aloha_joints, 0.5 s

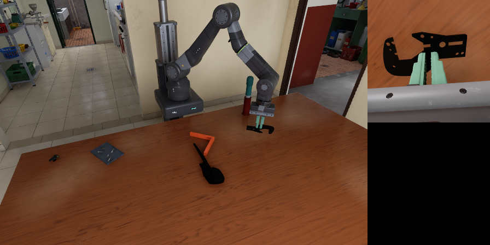R joints -35 51 78 0 52 74, 548 266 63, -1 -1 -100, -63 -78 1, 7. Torso joints 420. Base. Camera 1305 -374 703, -80 25 -55, 33 94 -4
[-0.617, 0.885, 1.359, 0.001, 0.899, 1.297, 0.06, 0.420, 0.000, 0.000, 0.000]

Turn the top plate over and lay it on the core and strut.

[-0.413, 0.879, 1.353, -0.002, 0.910, 1.370, 0.00, 0.420, 0.000, 0.000, 0.000]
